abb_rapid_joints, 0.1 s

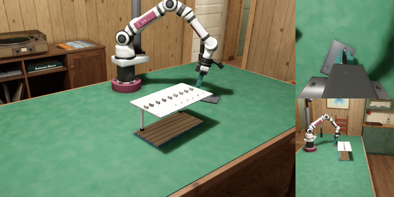R joints -39 49 89 -20 63 156, 316 249 39, -14 -16 -98, -74 67 0, 12. Camera 1231 -710 570, -75 52 -41, 57 82 0
MoveAbsJ [-39.4,48.7,89.5,-19.6,63.0,156.1], vmax, fine, tool0;
g_MoveTo 12.2;

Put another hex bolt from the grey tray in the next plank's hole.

MoveAbsJ [-39.2,49.4,90.3,-18.6,60.6,156.5], vmax, fine, tool0;
